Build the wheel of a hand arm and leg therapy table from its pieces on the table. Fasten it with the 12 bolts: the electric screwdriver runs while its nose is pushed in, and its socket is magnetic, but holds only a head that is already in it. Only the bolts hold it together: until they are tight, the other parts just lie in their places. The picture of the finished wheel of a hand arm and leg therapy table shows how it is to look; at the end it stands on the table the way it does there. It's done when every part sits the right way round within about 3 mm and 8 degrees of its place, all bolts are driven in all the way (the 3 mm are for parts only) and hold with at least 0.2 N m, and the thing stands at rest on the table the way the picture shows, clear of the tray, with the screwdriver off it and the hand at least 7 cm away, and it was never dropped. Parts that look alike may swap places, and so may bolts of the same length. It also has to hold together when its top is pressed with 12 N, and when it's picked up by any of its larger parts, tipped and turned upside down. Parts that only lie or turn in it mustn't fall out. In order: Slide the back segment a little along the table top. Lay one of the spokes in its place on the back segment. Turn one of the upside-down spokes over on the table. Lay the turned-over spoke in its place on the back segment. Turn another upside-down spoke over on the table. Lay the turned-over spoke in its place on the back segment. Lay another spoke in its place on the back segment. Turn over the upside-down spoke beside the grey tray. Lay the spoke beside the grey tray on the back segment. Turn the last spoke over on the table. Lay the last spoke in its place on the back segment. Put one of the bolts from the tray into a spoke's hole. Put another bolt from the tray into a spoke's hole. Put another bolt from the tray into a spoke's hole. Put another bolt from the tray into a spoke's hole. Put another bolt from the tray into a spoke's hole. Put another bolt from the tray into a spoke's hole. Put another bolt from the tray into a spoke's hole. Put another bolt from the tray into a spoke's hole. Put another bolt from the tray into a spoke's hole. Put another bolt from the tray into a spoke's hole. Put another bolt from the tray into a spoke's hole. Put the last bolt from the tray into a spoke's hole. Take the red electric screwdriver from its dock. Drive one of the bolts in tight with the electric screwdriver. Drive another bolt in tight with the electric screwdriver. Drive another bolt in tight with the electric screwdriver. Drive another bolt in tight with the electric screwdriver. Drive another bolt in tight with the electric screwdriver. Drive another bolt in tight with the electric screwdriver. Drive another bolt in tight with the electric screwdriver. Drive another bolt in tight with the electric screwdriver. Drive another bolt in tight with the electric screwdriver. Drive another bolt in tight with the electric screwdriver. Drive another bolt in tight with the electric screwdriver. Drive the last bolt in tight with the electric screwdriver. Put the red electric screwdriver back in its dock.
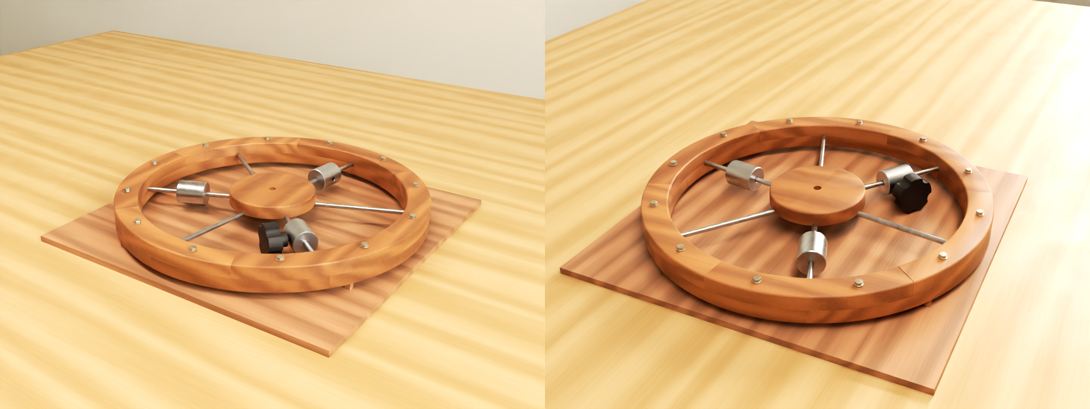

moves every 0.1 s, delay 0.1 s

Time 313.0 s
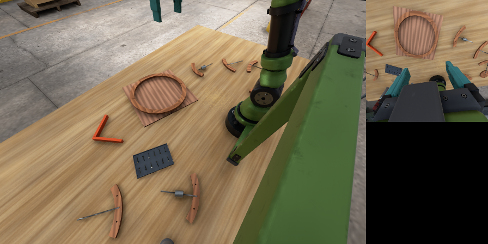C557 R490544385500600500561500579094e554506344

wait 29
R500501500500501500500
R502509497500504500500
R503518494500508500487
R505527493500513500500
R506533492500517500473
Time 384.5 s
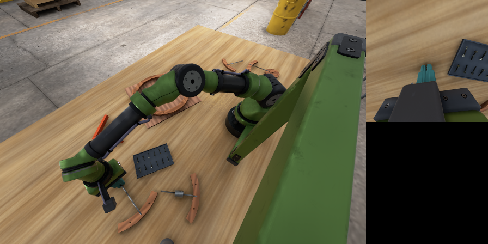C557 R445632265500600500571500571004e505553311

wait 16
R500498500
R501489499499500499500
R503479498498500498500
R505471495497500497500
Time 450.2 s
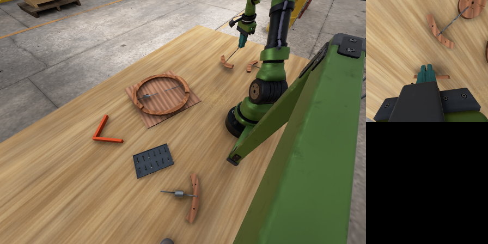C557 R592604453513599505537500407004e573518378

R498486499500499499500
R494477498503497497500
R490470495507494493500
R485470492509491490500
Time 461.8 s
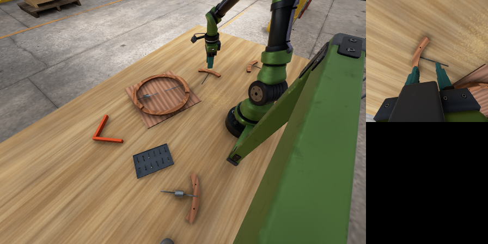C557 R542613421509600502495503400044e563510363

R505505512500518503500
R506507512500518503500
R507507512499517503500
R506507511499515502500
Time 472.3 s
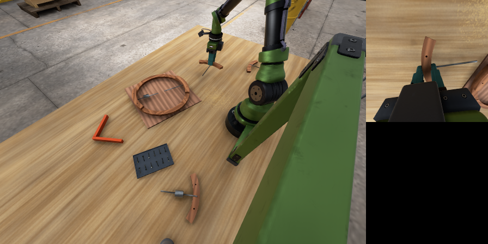C557 R543616429503600498456499410023e563514370

R471493493500490501500
R462491491500487500500
R458490490500484500500
R457491489500483501500
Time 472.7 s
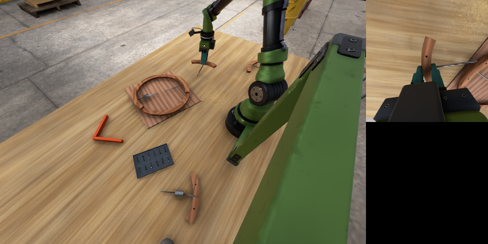C557 R529613425503600499472499404023e558514368

R459493487500483501500
R460494487500482500500
R460495488500482500500
R460497489500482501500
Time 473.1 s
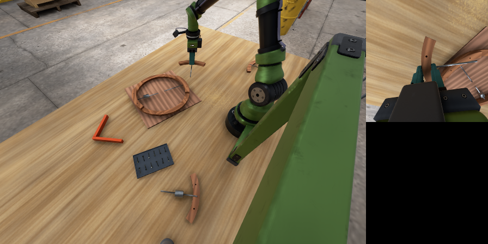C557 R509610419502600499502499400023e552515367

R461498490500483501500e488508506
R461499490500483500500
R461499489500482501500
R461499489500482501500
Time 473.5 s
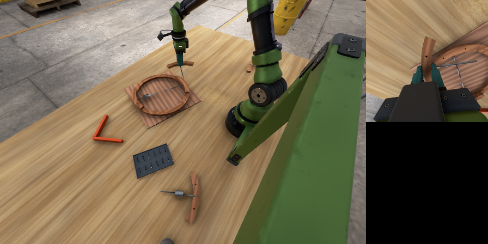C557 R494609415502600500525499403023e546519369

R460500489500482501500
R460500490500483500500
R460501489500483500500
R459502488500482501500
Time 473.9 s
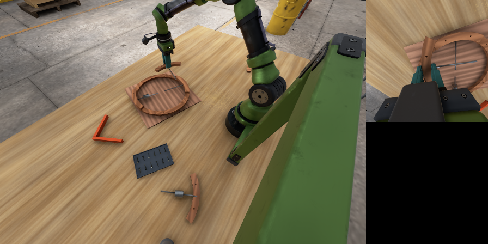C557 R477610410502600500550499413023e537525371

R458503489500482501500
R457504489500483501500
R456505488500483501500
R455507487500483501500
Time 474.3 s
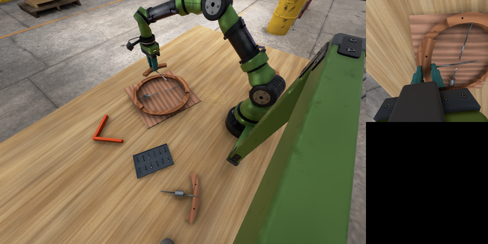C557 R458611405501600500571499430023e525536371

R458509488500484500500
R464511490500487500500
R475512494500492501500
R485511497500496501500
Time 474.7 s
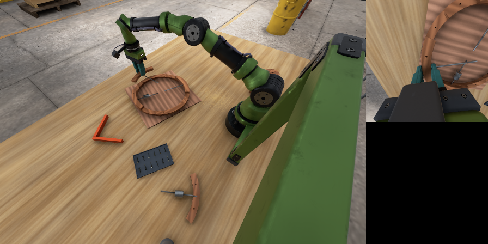C557 R442617401501600500584499445023e513553368

R493506499
R497502499
hold
hold
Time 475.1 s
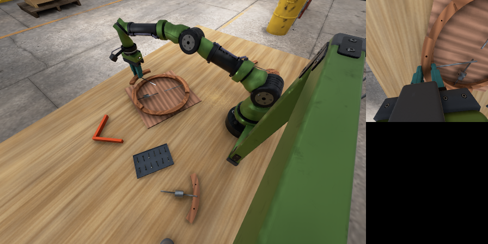C557 R441618400501600500584499446023e511556367

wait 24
R501501500
R502506499501500500500
R504513498
R505516498
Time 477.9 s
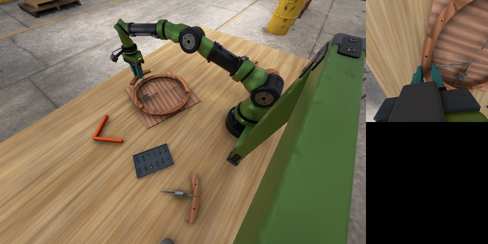C557 R441620400501600500584500446023e512554368

R505513498
R503507498
hold
R500500500
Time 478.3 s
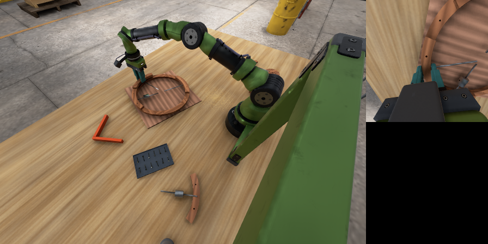C557 R443624399501600500584500446023e513552368

hold
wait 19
R500503500
R500507500
R500507499
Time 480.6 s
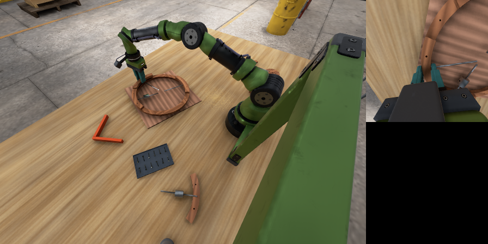C557 R443626399501600501584500446023e513553369

hold
R500502500
hold
hold
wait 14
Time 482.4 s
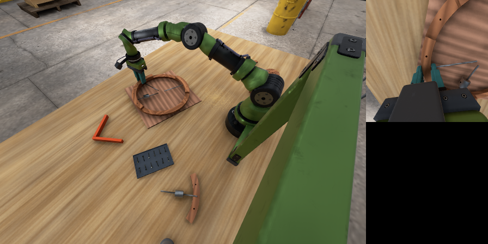C557 R443626399501600500584500446023e513553369

hold
R500501500500500500515
hold
hold
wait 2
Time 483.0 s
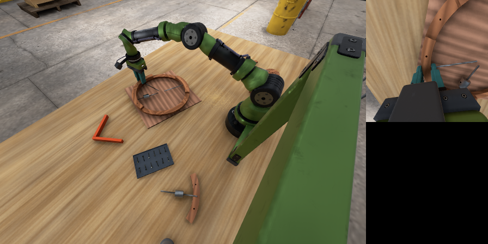C557 R443626399501600500584500446037e513553369

hold
hold
R500500500
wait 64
R502496500
R506488500
R514482501500501500500
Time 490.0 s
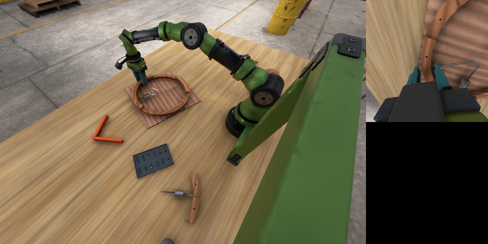C557 R444624399501600501584500446038e514551369

R527480501499502500500
R539482500498504499505
R548487499499505499500
R552491498499505498503
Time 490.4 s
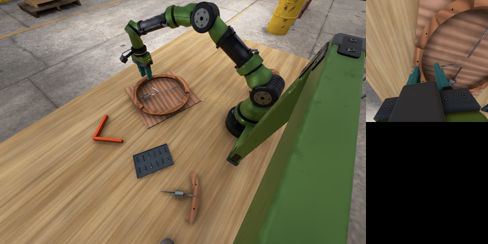C557 R460617399501600499581499441038e526533369

R553493498498505498500
R553494499498505498500
R554495498498506498500
R553496498498506498500
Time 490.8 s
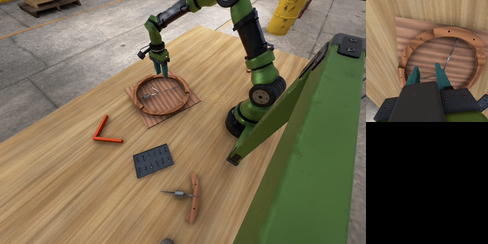C557 R483614398503600497576496435041e541520367

R553497498498506498500
R552498498498506498503
R552499498499506498500
R552499499499505497500
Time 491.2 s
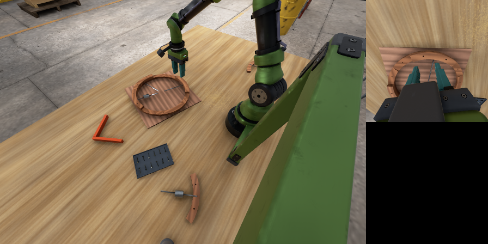C557 R503613398504600495571493430041e553511361

R553499500498506497500
R553500502498506498500
R551500504498506498500
R550500507498506498500
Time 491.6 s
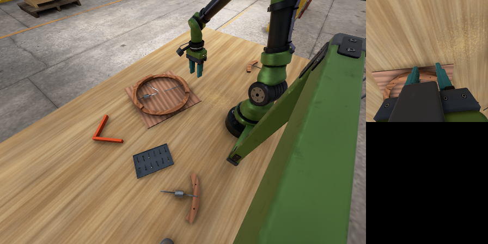C557 R526613398506599492564490424044e562507355

R550500509498506498500
R551500511498506498500
R551501512498506498500
R551502510499506498500
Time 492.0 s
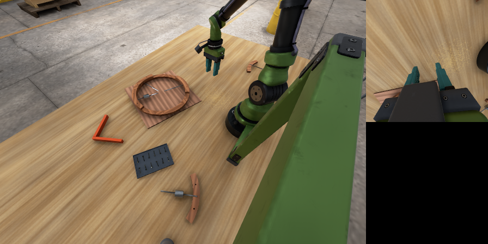C557 R548613402507599489556486418044e568506355

R551503506499506497500
R552504501499506497500
R552504497498506498500
R551504495498506498500
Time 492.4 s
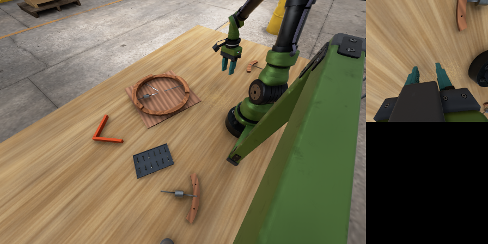C557 R573615404509598485547483414044e573506355

R550504493499505498500
R550504490499505498500
R550504487499505498500e506501501
R548505486499505498500
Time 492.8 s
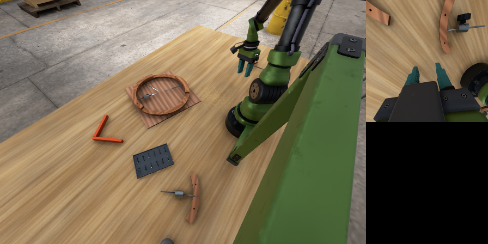C557 R595617400510598483540480410044e577506355

R544505486499504499500e503502507
R538503488499503499500
R527501492499502499500e500502506
R516500495
